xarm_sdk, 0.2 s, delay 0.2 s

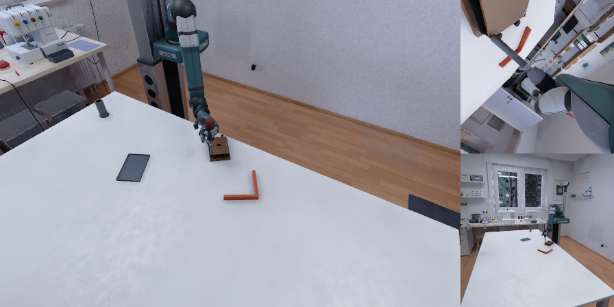R 539 -539 158, 13 -99 -1, 99 13 6, 0, tips 35 65 102, 20 40 64, 5 40 64. Base. Camera 942 -1101 780, -31 63 -71, 89 46 2
arm.set_servo_cartesian([538.9, -539.0, 158.2, 98.5, 86.3, 15.8])
arm.set_gripper_position(0)
arm.move_thumb(34.7, 64.8, 102.4)
arm.move_index(20.3, 39.8, 64.5)
arm.move_middle(5.4, 40.1, 63.6)
base.move(0.0, 0.0, 0.0)

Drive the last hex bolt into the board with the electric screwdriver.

arm.set_servo_cartesian([539.2, -537.5, 161.3, 89.6, 86.4, 6.9])
arm.move_thumb(34.2, 65.6, 102.0)
arm.move_index(21.7, 48.9, 57.6)
arm.move_middle(5.8, 46.3, 58.9)
base.move(0.2, 0.0, 0.0)
